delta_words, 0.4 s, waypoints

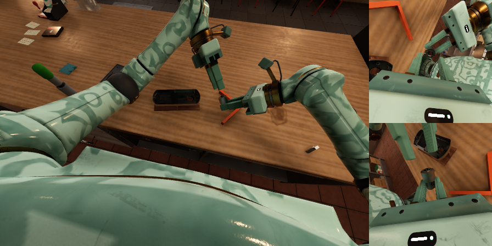R 143 362 233, -71 68 19, 56 38 74, 21. L 110 318 280, 43 63 -65, 6 -73 -68, 40. Base. Camera 507, 0 91 41, 100 0 0

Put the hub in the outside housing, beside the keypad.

R right 0 tipaway 0 close 21 L right 1 down 2 near 2 tipaway 0
